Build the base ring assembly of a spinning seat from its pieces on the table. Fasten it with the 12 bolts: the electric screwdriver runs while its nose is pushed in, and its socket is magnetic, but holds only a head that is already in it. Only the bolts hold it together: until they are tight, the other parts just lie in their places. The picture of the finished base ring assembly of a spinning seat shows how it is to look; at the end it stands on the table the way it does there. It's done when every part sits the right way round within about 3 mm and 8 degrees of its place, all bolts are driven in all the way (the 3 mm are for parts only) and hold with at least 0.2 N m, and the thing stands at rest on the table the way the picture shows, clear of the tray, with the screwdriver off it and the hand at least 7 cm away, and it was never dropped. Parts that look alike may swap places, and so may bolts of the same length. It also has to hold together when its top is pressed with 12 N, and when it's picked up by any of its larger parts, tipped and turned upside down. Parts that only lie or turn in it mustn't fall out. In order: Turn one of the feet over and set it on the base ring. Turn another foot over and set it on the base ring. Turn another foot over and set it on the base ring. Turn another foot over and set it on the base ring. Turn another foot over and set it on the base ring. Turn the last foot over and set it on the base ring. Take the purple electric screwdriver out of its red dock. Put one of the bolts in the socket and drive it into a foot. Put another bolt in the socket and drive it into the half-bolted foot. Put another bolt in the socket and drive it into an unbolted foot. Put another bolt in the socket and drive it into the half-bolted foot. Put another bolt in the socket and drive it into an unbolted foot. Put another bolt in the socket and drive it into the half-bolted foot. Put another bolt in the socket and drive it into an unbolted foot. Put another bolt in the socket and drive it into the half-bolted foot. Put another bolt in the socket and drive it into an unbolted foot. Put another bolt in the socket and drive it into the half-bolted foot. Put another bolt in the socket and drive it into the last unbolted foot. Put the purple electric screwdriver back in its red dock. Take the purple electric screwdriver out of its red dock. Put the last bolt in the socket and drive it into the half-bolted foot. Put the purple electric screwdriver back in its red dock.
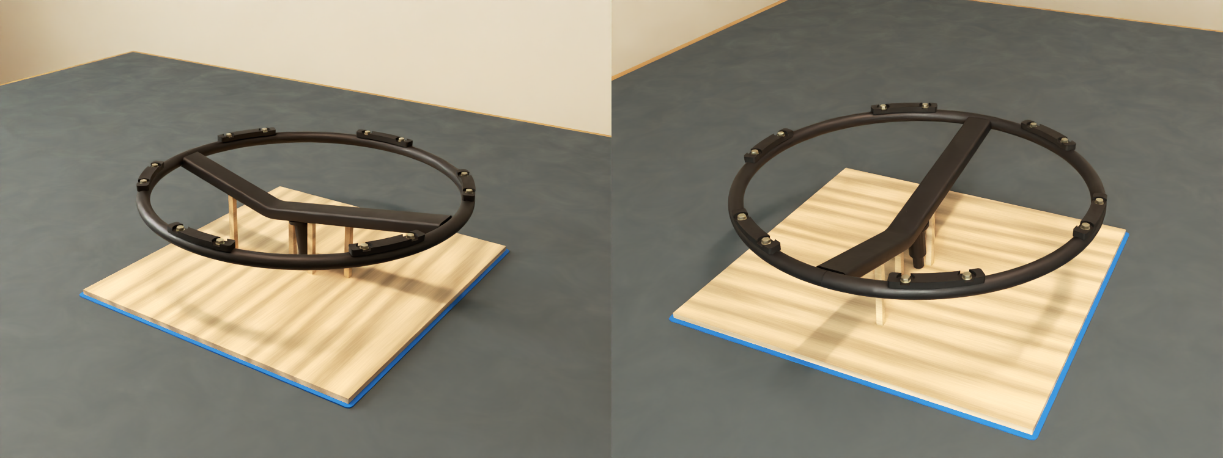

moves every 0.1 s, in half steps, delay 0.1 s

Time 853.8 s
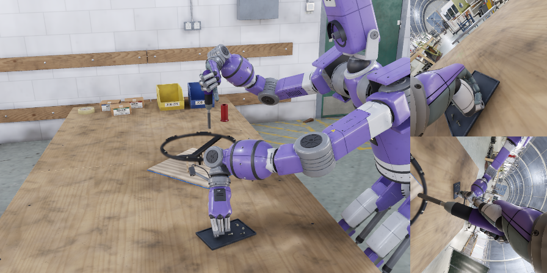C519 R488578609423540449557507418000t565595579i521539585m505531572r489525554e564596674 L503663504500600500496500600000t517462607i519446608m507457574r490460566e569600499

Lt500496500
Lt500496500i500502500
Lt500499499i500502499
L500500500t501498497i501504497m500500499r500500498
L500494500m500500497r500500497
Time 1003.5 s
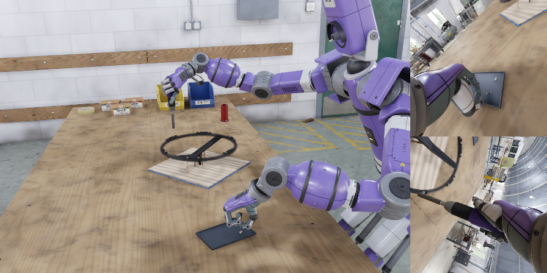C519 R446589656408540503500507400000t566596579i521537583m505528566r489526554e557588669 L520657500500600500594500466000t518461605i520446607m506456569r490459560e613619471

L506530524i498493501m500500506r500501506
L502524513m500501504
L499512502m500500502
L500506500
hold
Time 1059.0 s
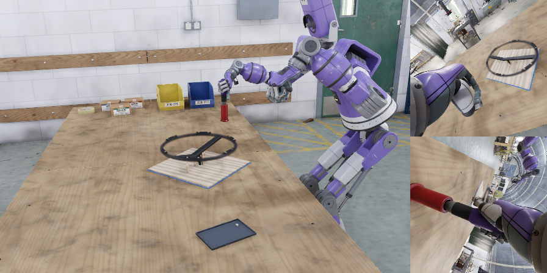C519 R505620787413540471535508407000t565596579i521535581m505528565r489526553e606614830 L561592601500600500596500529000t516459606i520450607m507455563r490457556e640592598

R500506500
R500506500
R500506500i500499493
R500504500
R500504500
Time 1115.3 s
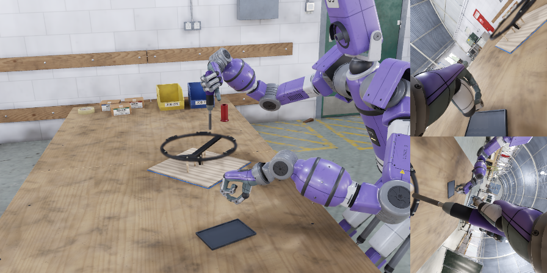C519 R490578607423535446558501419000t565596578i521542588m505535579r489530568e565602671 L512644523453588503568538438000t518460606i519448608m507455563r490457556e616625477

R482502442499508483500 L492474536490558545500
R476504421499510480500 L489476533491556543500
R473506404499512477500 L489474533490554542500
R471506400500514476500 L488474535490554542500
R468508397500514476500 L487474539490558545500
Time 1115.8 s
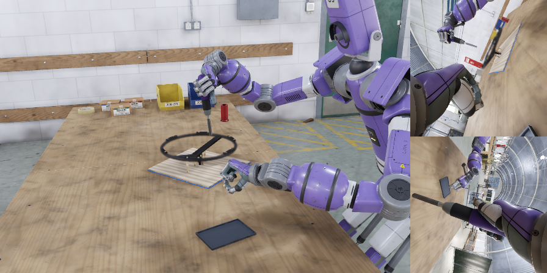C519 R483580586426547452550490414000t565596578i521542588m505535579r489530568e555600659 L509636533430567525514546412000t518460606i519448608m507455563r490457556e612621475

R465508400498514475500 L487474539490558545500
R465506400498512475500 L487476542490556545500
R465502400498512475500r500503493 L488476540489556543500
R465500403500514476500 L487478536488554540500
R467504407500514476500 L488480529491546535500
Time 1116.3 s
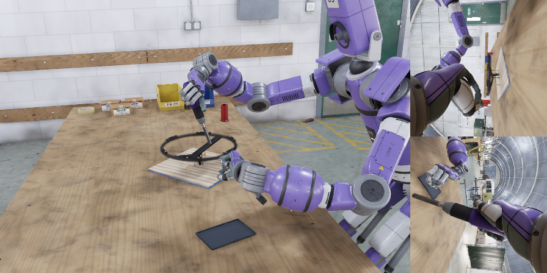C519 R474582561433562460536480409000t565596578i521541588m505535579r489530568e546593638 L505629544429543556454532417000t518460606i519448608m507455563r490457556e597623487

R472508417500512479500 L490484523493534526500
R483518434499510483500r499503493 L495490514495522517500t501490494
R499528462498506490500 L498496506
R512536481 L500498503
R517530493
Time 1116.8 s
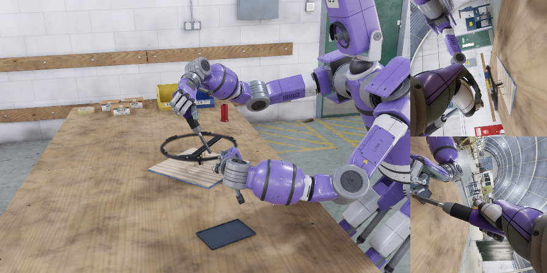C519 R472588547438570463527475407000t565596578i521541588m505535579r489530567e544591626 L504627548435536567436522426000t518460606i519448608m507455563r490457556e589620492

R514518496m500502491
R508508499 Li503512490
hold
hold
hold
hold
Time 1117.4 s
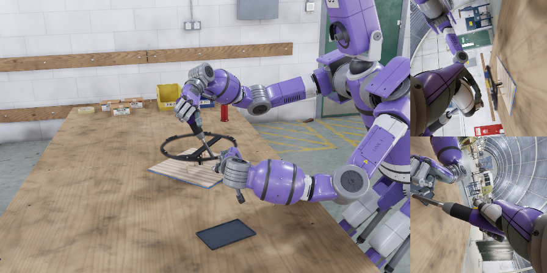C519 R473591547438569463527475407000t565596578i521541588m505535579r489529567e545594627 L504627548435536567437522426000t518460606i519448608m507455563r490457556e590620492

Lt501490495
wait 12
L497494503499500502500
L493490505i503513490
L492486506
L493486502
L496486502
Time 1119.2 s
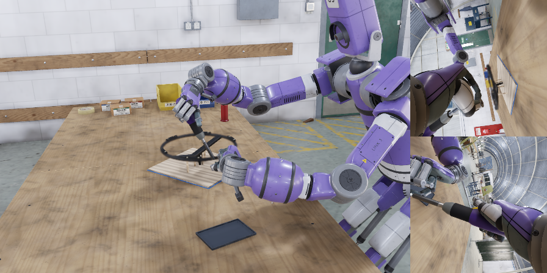C519 R473591547438569463527475407000t565596578i521541588m505535579r489529567e545594627 L503625549435536566436521426000t518460606i519448608m507455563r490457556e588619492

L496488502
hold
hold
R500500500501500498500 L500498500500500503500t500490495
hold
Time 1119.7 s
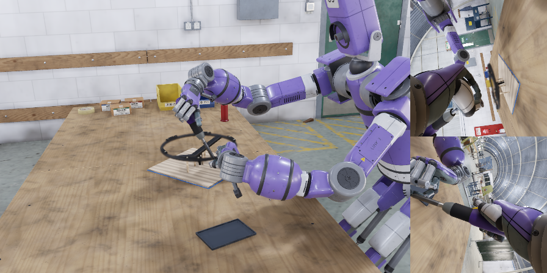C519 R473591547438570463527475407000t565596578i521541588m505535579r489529567e545593627 L502623549434536566436521426000t518460606i519448608m507455563r490457556e587618492

hold
Rr500503493
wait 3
L500498503
L500498503496494499500
L500498503492484501500
Ri500499491 L500498503487476502500i503513489
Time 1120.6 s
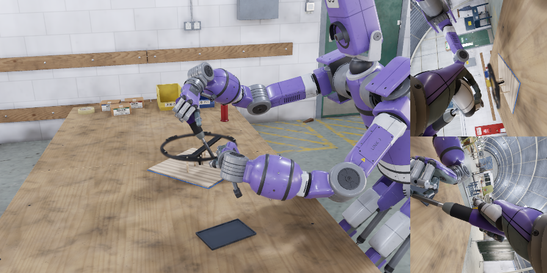C519 R473591547439570464527475407000t565596578i521541588m505535579r489529567e545593627 L502623549433536565437520425000t518460606i519448608m507455563r490457556e588618492

L500498503486474504500
L500498503486472504500e528502471
Rm500502491 L502498501486472504500
L500500500487476502500
L500500500490482502500
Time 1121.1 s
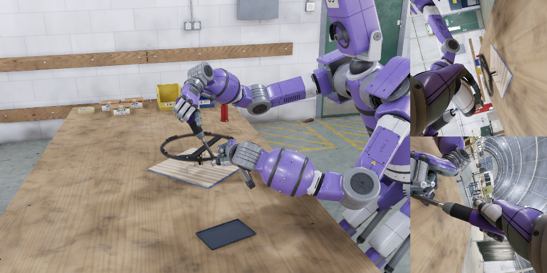C519 R473591547439570463527476407000t565596578i521541588m505534578r489529567e545593627 L502623549418541541458507409000t518460606i519448608m507455563r490457556e596620485

L502498501496490502500
hold
hold
hold
L500500500
hold
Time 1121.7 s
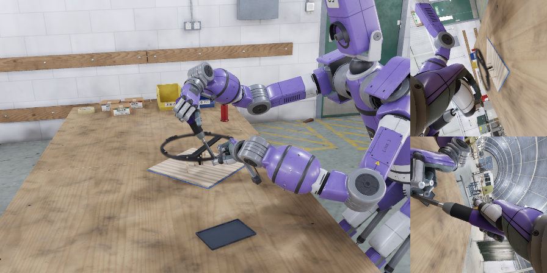C519 R473591547439570464527475407000t565596578i521541588m505534578r489529567e545593627 L502623549416541535464505407000t518460606i519448608m507455563r490457556e597620484

Lt500491496
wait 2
L500500500497496500500
L500500500492486501500
L500500500487478502500
L502500501486474504500
L502500501486472504500
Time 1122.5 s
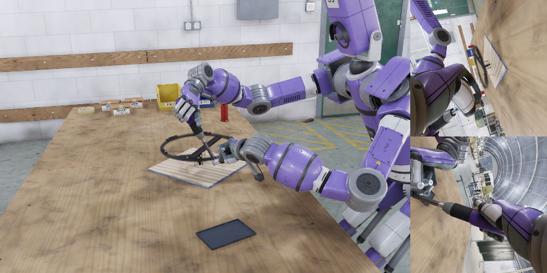C519 R473591546439570464527475407000t565596578i521541588m505534578r489529567e545593627 L501623548412542523474498403000t518460606i519448608m507455563r490457556e598619482

L500500503485472502500
L500500503487474502500
L499500502490480502500
L500500500493486502500
Rr499503493 L501500498496492502500
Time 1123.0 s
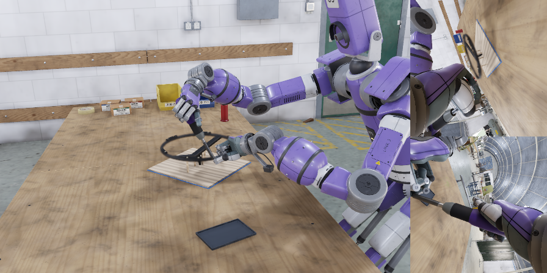C519 R473591547438570464527475407000t565596578i521541588m505534578r489529567e545593627 L501623548409541499495488401000t517460606i519448608m507455563r490457556e598621484

Rm500502490
hold
Rr500503493
hold
hold
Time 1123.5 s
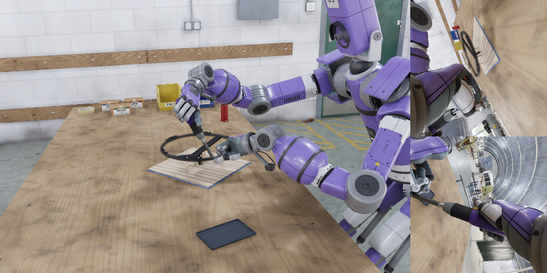C519 R473591546438570463527475407000t565596578i521541588m505534578r489529566e545594627 L501623548409540497498486401000t517460606i519448608m507455563r490457556e598621484

L500500500501502496500
Ri501499491 L499496502502508491500
L498496499505510486500
L500496497504508480500
L501496498501504477500
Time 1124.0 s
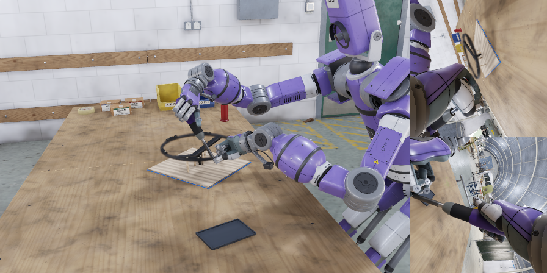C519 R473591547438570464527475407000t565596578i521541588m505534578r489529566e545593627 L501623548412547502492489401000t517460606i519448608m507455563r490457556e596618483

Rr499503493 L502496501500502476500
L500498503499500477500i503513488
Ri500499491 L500498500497498482500
L500498500499498489500
hold
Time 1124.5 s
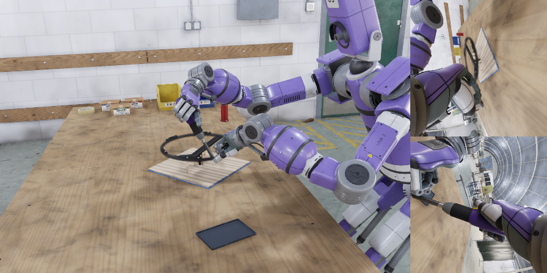C519 R473591547438570464527475407000t565596578i521541587m505534578r489529566e545593627 L502623548422563502490490401000t517460606i519448608m507455563r490457556e590613484

Rr500503493 L500498500
hold
hold
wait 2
L500500500t500495498i501507494
Lt499500500i500501500
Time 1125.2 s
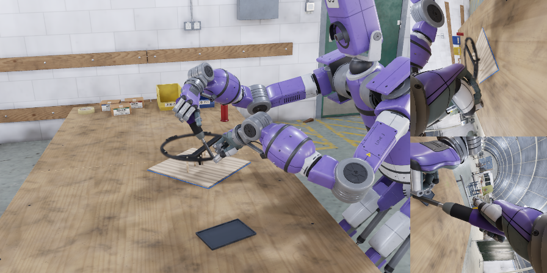C519 R473591547439570464527475407000t565596578i521540587m505534578r489529566e545593627 L501623548423564502490490401000t517460606i520448608m507455563r490457556e590613484

Lt500501500i499499500
Lt501505500i498493502m500501503r500501503
Lt501507501i499490501m500501506r500501505
Lt500505500i498490500r500501505
Li499495500m499500506r500501506
